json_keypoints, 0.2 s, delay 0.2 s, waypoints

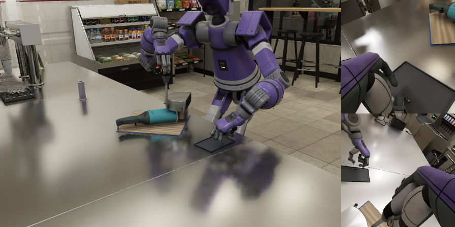R 524 -7 270, 0 5 -100, 73 68 3, 29, tips 15 22 124, 23 66 125, 7 67 126, -10 43 55. L 562 310 33, -21 -24 -95, -82 56 4, 11, tips 17 -29 106, 18 -65 108, 7 -44 74, -10 -40 66. Base. Camera 1578 892 572, -72 -60 -34, -63 77 -2
{"right": {"points": [523.4, -12.2, 389.7, 505.7, -23.7, 269.0, 541.7, 10.2, 270.6], "thumb": [15.0, 22.1, 124.2], "index": [23.3, 66.1, 125.2], "middle": [7.2, 67.0, 125.8], "ring": [-10.0, 43.1, 55.4]}, "left": {"points": [586.5, 339.4, 146.9, 549.0, 319.1, 33.7, 574.2, 301.8, 32.6], "thumb": [17.4, -29.0, 106.1], "index": [17.7, -65.2, 107.8], "middle": [6.6, -43.9, 74.4], "ring": [-9.8, -40.3, 66.1]}, "base": [0.0, 0.0, 0.000]}

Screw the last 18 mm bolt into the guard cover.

{"right": {"points": [523.2, -12.2, 398.5, 511.0, -18.9, 278.1, 536.1, 5.4, 279.3], "thumb": [18.7, 53.4, 113.7], "index": [21.8, 52.1, 121.2], "middle": [6.5, 51.3, 119.6], "ring": [-10.0, 42.9, 55.6]}, "left": {"points": [586.5, 339.2, 146.0, 549.2, 318.7, 32.8, 573.9, 301.7, 31.7], "thumb": [17.4, -29.2, 106.2], "index": [17.7, -64.8, 107.1], "middle": [6.6, -44.0, 73.7], "ring": [-9.8, -40.3, 65.3]}, "base": [0.2, 0.1, 0.000]}
